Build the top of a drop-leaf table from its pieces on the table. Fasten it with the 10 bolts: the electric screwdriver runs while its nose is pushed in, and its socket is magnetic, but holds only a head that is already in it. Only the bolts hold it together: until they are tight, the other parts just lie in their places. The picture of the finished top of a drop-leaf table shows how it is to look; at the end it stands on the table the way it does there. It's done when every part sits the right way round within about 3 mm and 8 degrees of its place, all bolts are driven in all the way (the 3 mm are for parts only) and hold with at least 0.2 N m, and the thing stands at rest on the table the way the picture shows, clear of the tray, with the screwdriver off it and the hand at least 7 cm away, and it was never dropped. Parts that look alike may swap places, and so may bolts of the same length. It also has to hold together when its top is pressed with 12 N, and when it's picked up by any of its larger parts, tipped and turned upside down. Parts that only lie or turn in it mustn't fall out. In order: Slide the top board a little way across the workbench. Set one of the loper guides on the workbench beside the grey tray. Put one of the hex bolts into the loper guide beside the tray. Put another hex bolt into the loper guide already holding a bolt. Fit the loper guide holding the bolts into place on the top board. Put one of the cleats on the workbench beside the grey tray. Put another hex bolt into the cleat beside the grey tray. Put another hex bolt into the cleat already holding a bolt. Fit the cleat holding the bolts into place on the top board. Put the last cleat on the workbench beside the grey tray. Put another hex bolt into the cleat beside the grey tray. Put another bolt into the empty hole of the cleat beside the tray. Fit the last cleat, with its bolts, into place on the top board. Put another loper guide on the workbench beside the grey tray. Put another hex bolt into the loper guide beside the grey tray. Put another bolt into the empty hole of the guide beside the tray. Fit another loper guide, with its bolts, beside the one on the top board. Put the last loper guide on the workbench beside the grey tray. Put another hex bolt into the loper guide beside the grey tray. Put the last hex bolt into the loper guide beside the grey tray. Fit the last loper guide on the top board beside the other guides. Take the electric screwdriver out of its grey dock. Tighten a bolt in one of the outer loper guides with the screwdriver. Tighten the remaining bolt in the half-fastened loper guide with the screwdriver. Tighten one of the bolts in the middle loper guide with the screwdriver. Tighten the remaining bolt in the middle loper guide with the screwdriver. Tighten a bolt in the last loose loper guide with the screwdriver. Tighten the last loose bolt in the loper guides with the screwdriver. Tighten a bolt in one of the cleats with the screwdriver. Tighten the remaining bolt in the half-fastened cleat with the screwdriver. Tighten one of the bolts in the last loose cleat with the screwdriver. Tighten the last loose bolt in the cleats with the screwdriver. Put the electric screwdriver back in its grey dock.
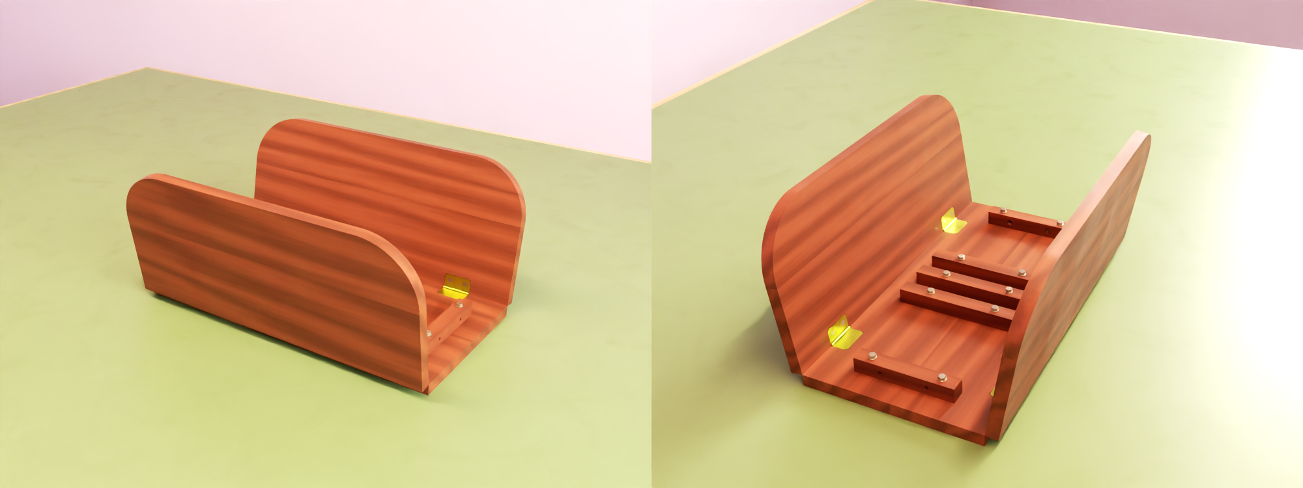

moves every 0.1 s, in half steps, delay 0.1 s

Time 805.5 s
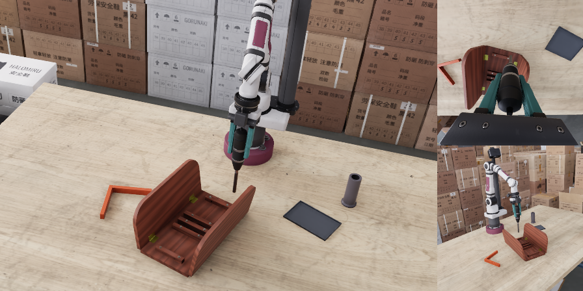C536 R532746576494599488592501462037

R603462515501496497500
R608466508
R612468506501496497500
R613470507
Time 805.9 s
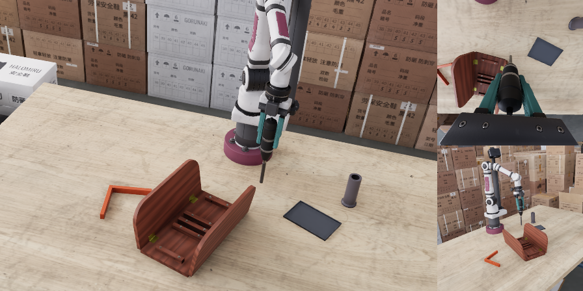C536 R553739579494599488593501463037

R614472509
R610474511500498496500
R611476516500496496500
R612480519501496497500
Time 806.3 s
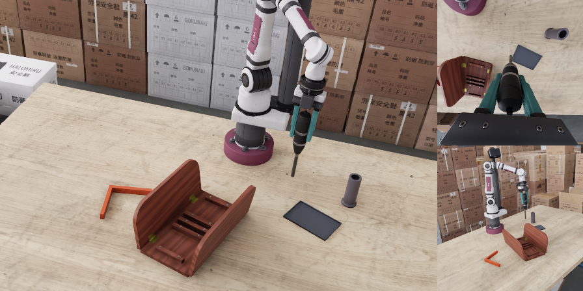C536 R576733582494599488594501465037

R614482523
R613482525501498497500
R612484526
R613490524501496497500
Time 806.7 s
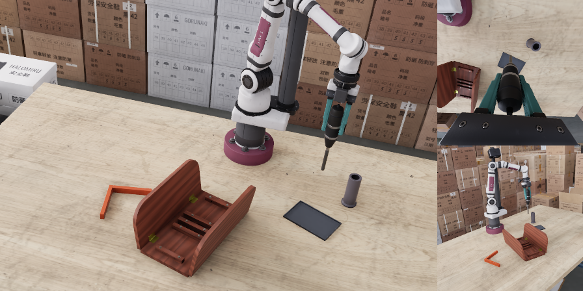C536 R599730587494599488594502467037

R611496517
R593508504
R570520490
R537540489
